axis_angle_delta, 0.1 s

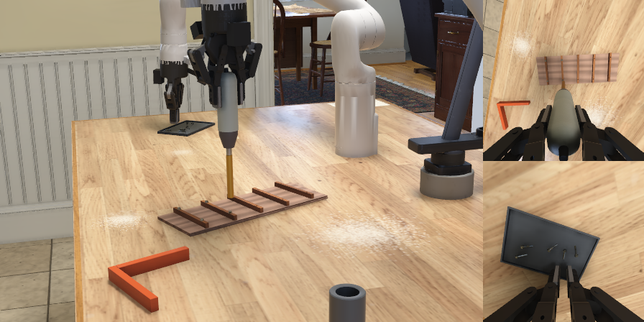R 432 -701 49, 4 -2 -100, 37 93 0, 10. L 436 38 233, 0 0 -100, -94 -34 1, 36. Camera 678 1230 450, -21 -94 -27, -97 22 -3

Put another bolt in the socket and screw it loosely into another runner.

right position: -0.6 0.2 -0.3; rotation: -0.37 -0.93 -0.08 6.6
left position: 0.0 0.0 0.1; gripper: 2.6
